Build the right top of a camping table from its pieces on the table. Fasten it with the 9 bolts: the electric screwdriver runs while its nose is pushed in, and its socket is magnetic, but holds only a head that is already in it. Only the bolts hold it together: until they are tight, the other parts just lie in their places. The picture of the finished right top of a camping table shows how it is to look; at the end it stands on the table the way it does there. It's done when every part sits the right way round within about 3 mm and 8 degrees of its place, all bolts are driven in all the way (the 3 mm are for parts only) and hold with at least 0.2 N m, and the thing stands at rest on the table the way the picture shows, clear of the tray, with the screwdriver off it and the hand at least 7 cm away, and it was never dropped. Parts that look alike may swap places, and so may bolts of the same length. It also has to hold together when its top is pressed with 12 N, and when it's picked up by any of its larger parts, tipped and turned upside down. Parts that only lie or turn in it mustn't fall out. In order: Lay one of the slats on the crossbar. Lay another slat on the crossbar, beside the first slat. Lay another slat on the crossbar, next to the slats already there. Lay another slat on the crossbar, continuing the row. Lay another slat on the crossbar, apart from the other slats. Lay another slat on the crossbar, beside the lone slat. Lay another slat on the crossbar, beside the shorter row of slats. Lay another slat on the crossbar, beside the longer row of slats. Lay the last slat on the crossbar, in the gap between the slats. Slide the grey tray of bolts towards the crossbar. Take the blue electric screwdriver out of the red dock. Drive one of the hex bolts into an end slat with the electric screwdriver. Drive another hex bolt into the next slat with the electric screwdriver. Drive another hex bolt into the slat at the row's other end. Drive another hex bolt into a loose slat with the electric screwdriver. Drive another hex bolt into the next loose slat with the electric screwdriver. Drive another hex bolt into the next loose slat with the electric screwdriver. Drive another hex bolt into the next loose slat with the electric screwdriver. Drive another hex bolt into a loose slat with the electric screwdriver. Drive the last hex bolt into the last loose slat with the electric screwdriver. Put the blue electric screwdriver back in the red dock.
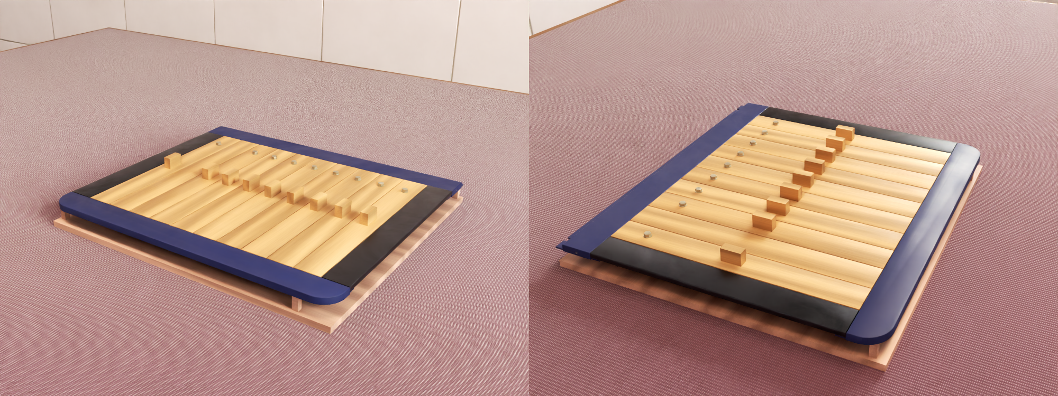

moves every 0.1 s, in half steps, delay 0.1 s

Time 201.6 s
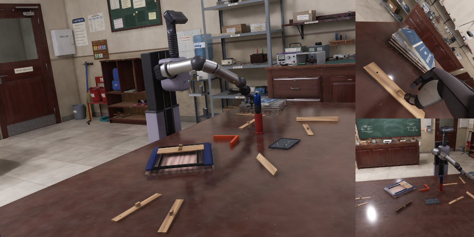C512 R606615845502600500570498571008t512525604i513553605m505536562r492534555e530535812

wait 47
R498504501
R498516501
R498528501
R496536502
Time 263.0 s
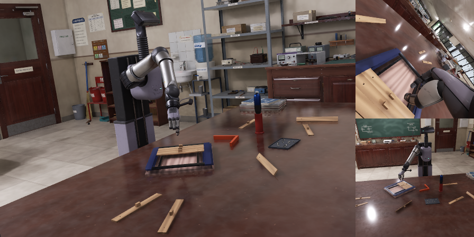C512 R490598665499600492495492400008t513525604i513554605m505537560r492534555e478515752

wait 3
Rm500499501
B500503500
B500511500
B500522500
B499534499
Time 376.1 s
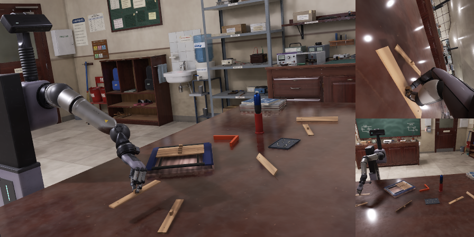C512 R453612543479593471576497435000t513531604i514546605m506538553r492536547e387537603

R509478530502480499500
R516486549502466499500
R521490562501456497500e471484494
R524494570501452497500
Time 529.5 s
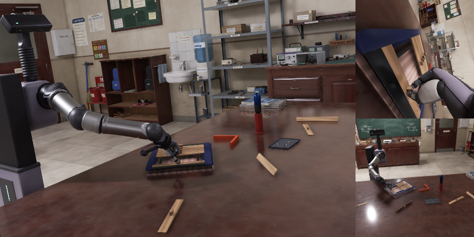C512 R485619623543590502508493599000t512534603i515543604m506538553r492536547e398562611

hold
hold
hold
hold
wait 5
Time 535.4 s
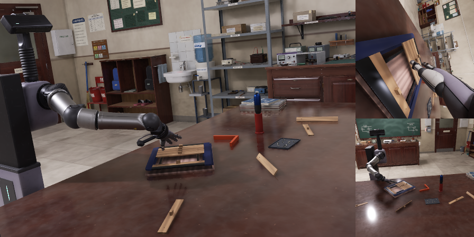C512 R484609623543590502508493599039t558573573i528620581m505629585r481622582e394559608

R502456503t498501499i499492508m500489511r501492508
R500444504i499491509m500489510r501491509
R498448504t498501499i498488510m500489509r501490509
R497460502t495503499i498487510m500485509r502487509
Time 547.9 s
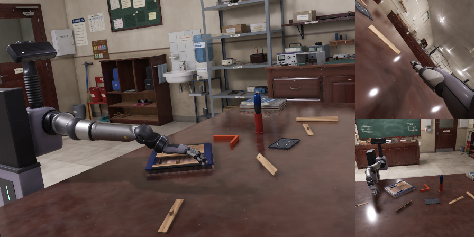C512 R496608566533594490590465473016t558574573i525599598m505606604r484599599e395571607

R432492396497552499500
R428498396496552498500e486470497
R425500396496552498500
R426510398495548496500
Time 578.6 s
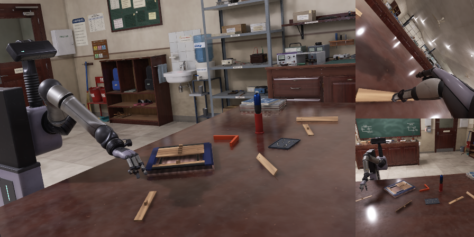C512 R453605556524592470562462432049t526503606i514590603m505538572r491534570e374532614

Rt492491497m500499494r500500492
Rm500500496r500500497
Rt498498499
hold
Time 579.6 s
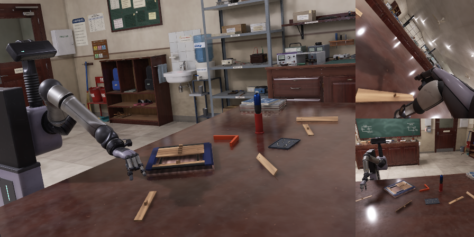C512 R454605554524593471564462433049t513496605i513580607m505537563r492533556e375532614

R556506426499476522500t500512500i500494499
R563506415498468527500t500510499
R560504421497464530500t500510500i500495499
R546504444494462532500t500510500i500491500
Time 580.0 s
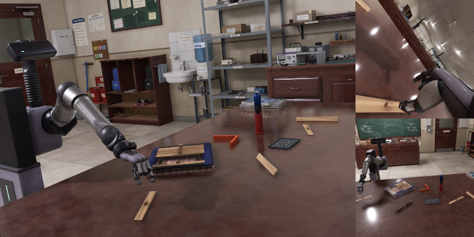C512 R461606543516595473575470441034t513508604i513573606m505537563r492533556e390537616

R530504468492460533500t500510500i500490500
R510504497490460534500t500509500i500489500
R492506517489460532500t500509500i500488500
R472510535488462531500t500506498i501491498m500500499r500501499
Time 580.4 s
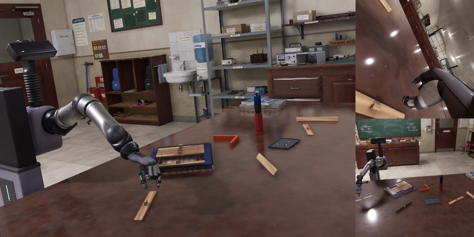C512 R465608538505596472591484461017t513520605i513561606m505537563r492533556e402550617

R457518549487464529500t502520494i503478493m500500497r500500498
R461528547489472521500t503532485i505468484r500500497
R476538533t504533483i506469482m500500497
R491536520497492507500t503523488i504480488m500500497r500500498
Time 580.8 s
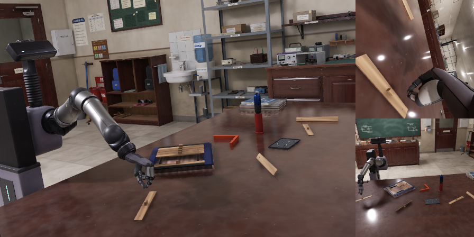C512 R459611544497594466598496479000t513535601i515542601m505537560r492534554e400544618

Rt500489504i497512505m500499500
Rm500500502r500500503
Rm500501503
Ri499506501m500500502
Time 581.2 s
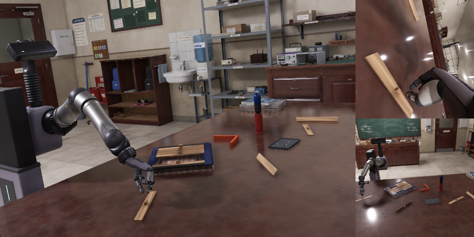C512 R459615545496594465598497481003t512528604i513550605m505536560r492533554e399544618

Rm500500502
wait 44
R498504501
R497516499
R499528498500502500500
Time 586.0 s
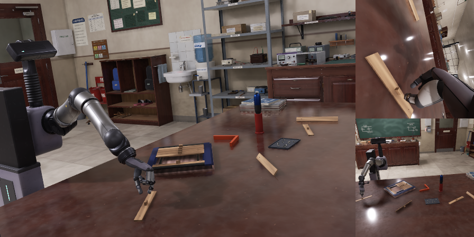C512 R459615545496594465598498481008t512525604i513554605m505537562r492534556e399544618

R499534498
R500534500
R498532501
R498524504
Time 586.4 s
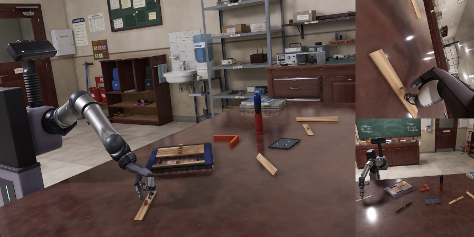C512 R459620545495594465598498480008t512525604i513554605m505537562r492534556e400547616

hold
hold
R499500503
hold
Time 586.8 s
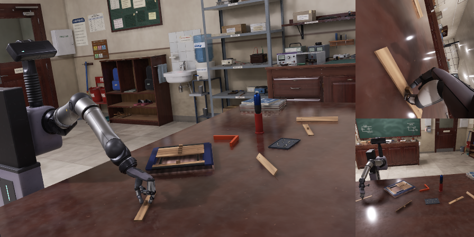C512 R459624545495594465598497480008t512525604i513554605m505537562r492534556e400548615

Rt500505500i500495500
hold
Rt500505500
Rt500505500i501495500
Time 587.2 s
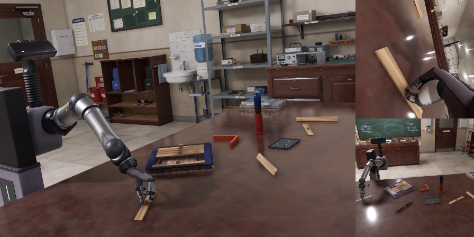C512 R459624545495594465598498480002t512529604i513550605m505537562r492534556e400549615

Rt500505500i500495500
Rt501500500
Rt501504498i501496498r500500499
Rt501509496i502492496m500500497r500500498
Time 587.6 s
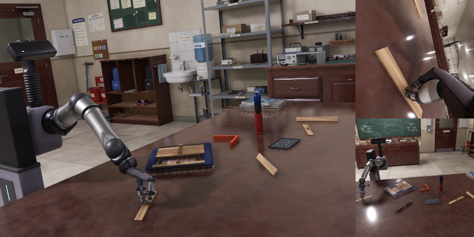C512 R459624545495594465598497480000t513530605i513548606m505537562r492534556e400549615

Rt501513495i502490495r500500497
hold
Rm500500497r500500498
Rt501510497r500500498
Rm500500497r500500498
Rm500500497r500500498
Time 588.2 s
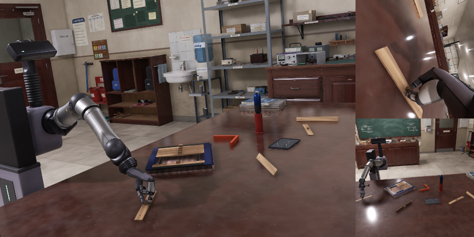C512 R459624545495594465598498480000t513531604i514547605m505537558r492534552e400549615

Rr500500498
Rm500500498r500500498
Rm500500498r500501498
R499494503m500500498
R498484501m500501498r500501499
R498468501r500501499
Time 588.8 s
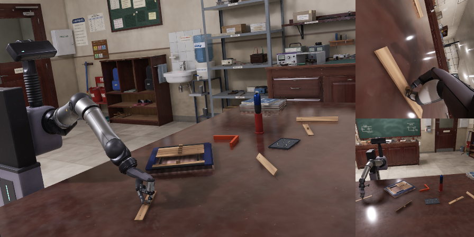C512 R459624545495594465598498480000t513531604i514547605m505537554r492534548e400549615

R498450501
R499440503t502511496
R499440503r500501499
R499452503
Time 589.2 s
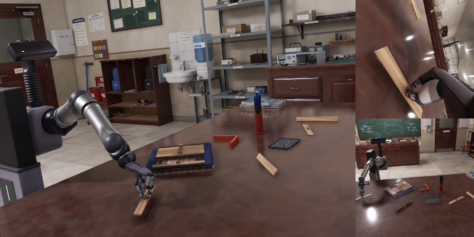C512 R458617545495594465598498480000t513531604i514547605m505538553r492535548e400545617

hold
hold
R500494504
hold
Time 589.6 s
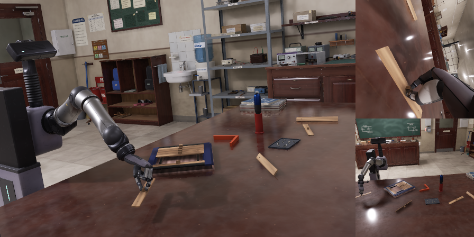C512 R458612545495594465598498480000t513532604i514547605m505538553r492536547e400543619

hold
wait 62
R499492503
R498484508500498500500
R493478527500490500500
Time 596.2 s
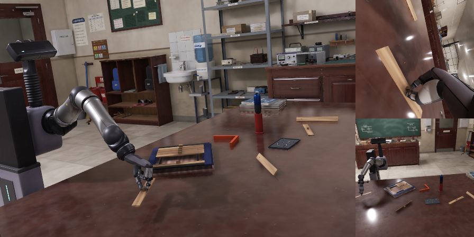C512 R459612545495594465598498480000t513532604i514547605m505538553r492536547e400542619

R486482562500478500500
R479488597502466499500e442432512
R473494622502456499500e431430514
R473496629502452499500e432436515
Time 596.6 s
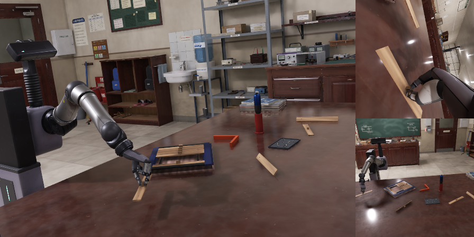C512 R457609552499594465599498489000t513532604i514547605m505538553r492536547e395535620

R477498628502450499500
R483496625502450499500
R487496620504450500500e481462530
R492496615504452500500e522464555
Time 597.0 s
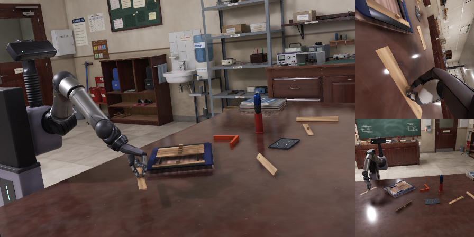C512 R453609572508594466599497516000t513532604i514547605m505538553r492536547e384526622

R498498609503452501500e553468571
R507498604502452499500e560478571
R511500599502450499500e556486562
R513500595502450499500e547494551
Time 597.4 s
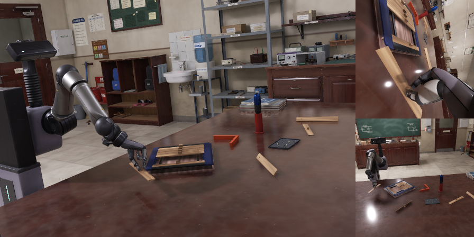C512 R452608590517594471591497542000t513532604i514547605m505538553r492536547e388520632

R519500594503450501500
R525500588503452501500
R532500584503452501500
R538500578503452501500
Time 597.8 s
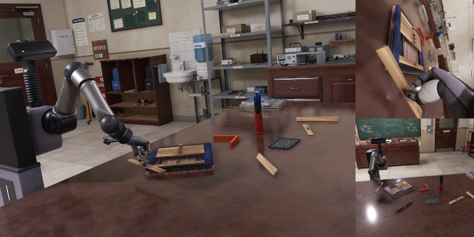C512 R455609604524594477576496565000t513532604i514547605m505538553r492536547e394519639

R544500572503452501500
R553500568503452501500
R558500565503452501500
R566500563503452501500
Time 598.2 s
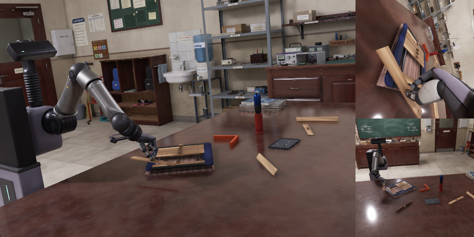C512 R462609616529595486556496583000t513532604i514547605m505538553r492536547e399521640

R570500558503452501500
R573500554501450502500
R576498552500450500500
R570500546500456500500
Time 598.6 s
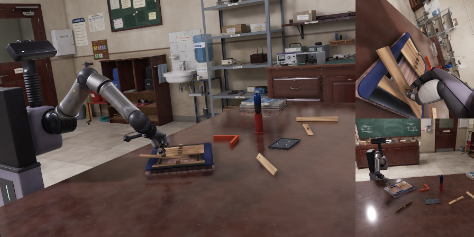C512 R473609625530595495532495595000t513532604i514547605m505538553r492536547e406528640

R556506534502468499500
R534508521502480499500
R516506511
R506502506
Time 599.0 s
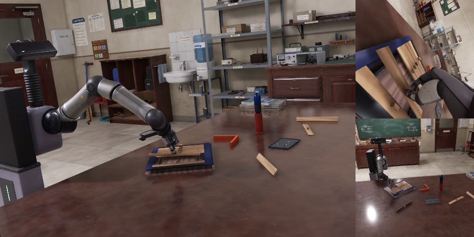C512 R483610631530595502511495599000t513532604i514547605m505538553r492536547e414536640

R502500503500498500500
hold
hold
R498498501
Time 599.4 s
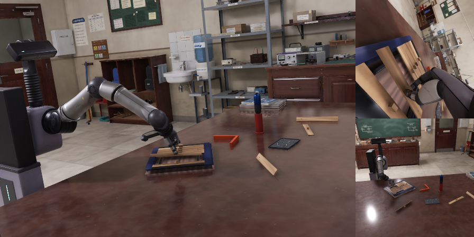C512 R484611632531595503509494599000t513532604i514547605m505538553r492536547e415538639

hold
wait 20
Ri502489496
hold
hold
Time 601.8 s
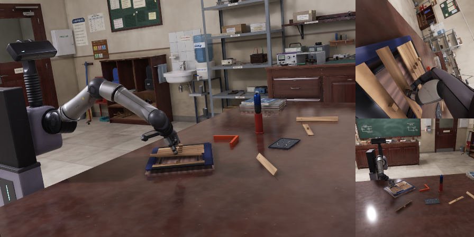C512 R484610632531595503509494599000t513532604i514547605m505538553r492536547e415538639

Rt502510497
hold
hold
hold
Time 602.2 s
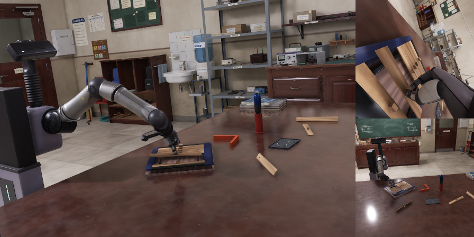C512 R484610632531595503509494599000t513532604i514547605m505538553r492536547e415538639

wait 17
Rt502511496
hold
hold
hold
hold
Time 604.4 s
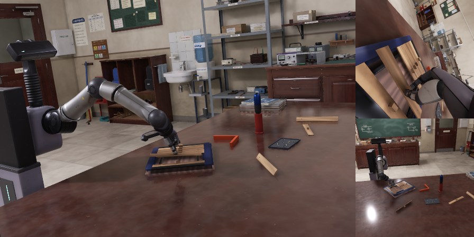C512 R484610632531595503509494599000t514532604i514547605m505538553r492536547e415538639

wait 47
R499504503
R501514502
R501524502
R503532501499500498500
R503530501
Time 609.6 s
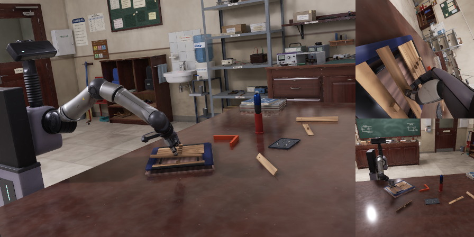C512 R485612632530595503509494599000t514532604i514547605m505538553r492536547e415539639

R505522501500500496500
R507514500500500496500
R507508500500500493500
R505506497500500493500
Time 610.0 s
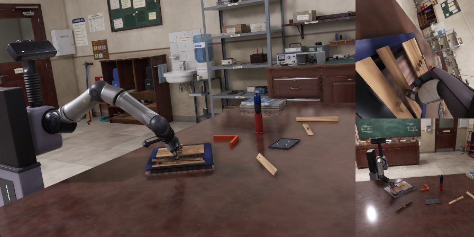C512 R486617632532595502509494599000t514532604i514547605m505538553r492536547e416542638

R501504495500500493500
R498504492499500494500
R495502491
R494502494
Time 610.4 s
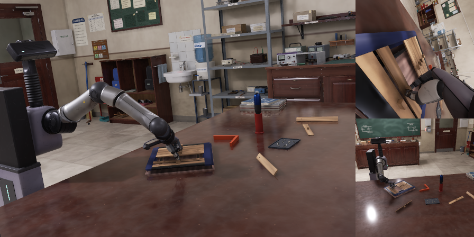C512 R486618631536593503509494599000t514532604i514547605m505538553r492536547e416542637

hold
Ri501489496
R497500499t500509497
hold
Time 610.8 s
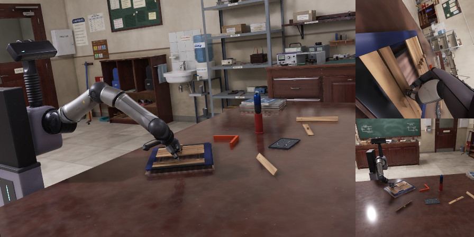C512 R486618630536593502509494599000t513533604i514546605m505538553r492536547e415542636

hold
hold
hold
hold
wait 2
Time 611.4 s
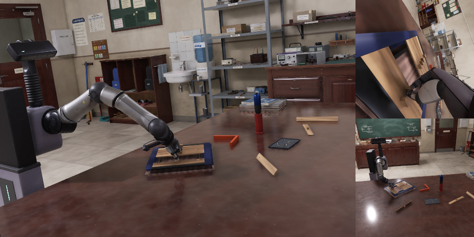C512 R486618630536593502509494599000t513533604i514546605m505538553r492536547e416542636

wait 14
Rt502509496
hold
hold
hold
Rt501509497
hold
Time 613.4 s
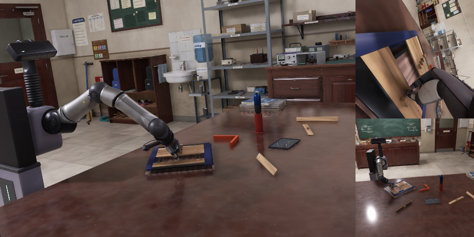C512 R486618630536593502509494599000t513533603i514546605m505538553r492536547e416542636

hold
hold
hold
hold
hold
hold
hold
hold
hold
hold
hold
hold
hold
hold
hold
hold
hold
hold
hold
hold
hold
hold
hold
Rt502509497
hold
hold
hold
hold
hold
hold
hold
hold
hold
hold
hold
hold
hold
hold
Rt501509497
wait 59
Rt502509497
hold
hold
hold
hold
hold
hold
hold
hold
hold
hold
hold
hold
hold
Rt501509497
hold
hold
Ri502490496
hold
hold
hold
hold
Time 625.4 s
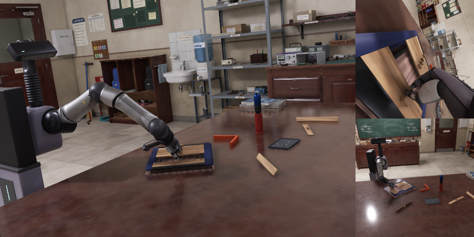C512 R486618630536593502509494599000t513533604i515546605m505538553r492536547e416542636

hold
hold
hold
Rt502509497
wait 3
Rt503517492i503482491m500500501r500500501
Rt504529484i505471482
Rt502517492i503482491
Rt500501500i501499500m500500499r500500499
Rt500498500i500502500m500500499r500500499
Rt500497500i500503500
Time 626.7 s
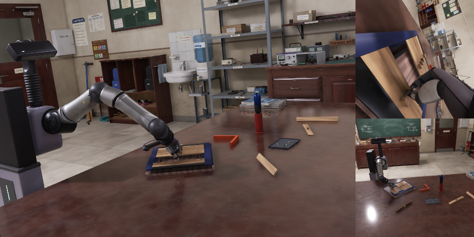C512 R486618630536593502509494599000t513533604i514546605m505538553r492536547e416542636

hold
hold
R499496503t500496500i499504500m500499502r500499502
R499494503t500495501i499505501m500500505r500498505
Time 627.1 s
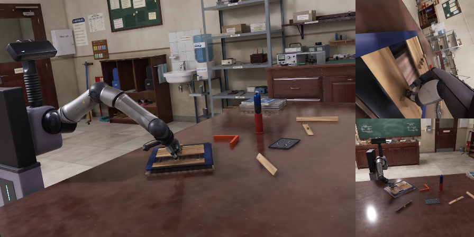C512 R486618630536593502509494599000t513531604i514548605m505538553r492536547e416542636

R497488502t500495501m500500505r500498506
R492480502m500500505r500498505
R489466502t500494500i499505500m500500504r500500504
R490448503m500499503r500500503
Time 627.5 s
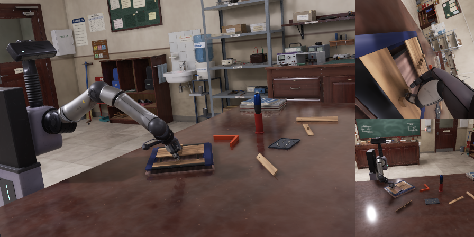C512 R486617630536593502509494599007t512526604i513553606m505538558r492534552e415541637

R494430501t500494500i499506500m500499503
R496414500t500493500i500507500m500500501
R497414499m500500501
R500428500t500494500i500506500
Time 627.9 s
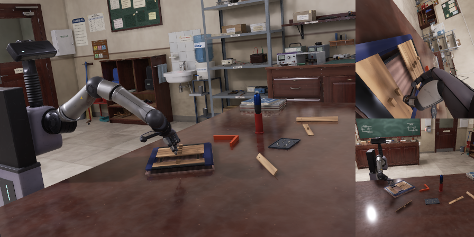C512 R485607630536593502509494599016t512519604i512560606m505537562r492534555e413536639

R500450500
hold
hold
hold
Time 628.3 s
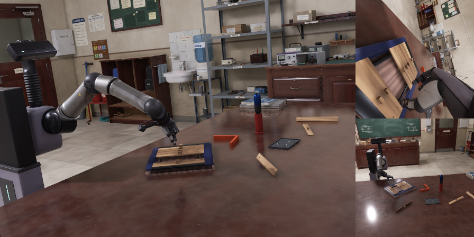C512 R485598630536593502509495599025t512514604i512565606m505537562r492534555e411532640

hold
hold
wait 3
B503500500
B511500500
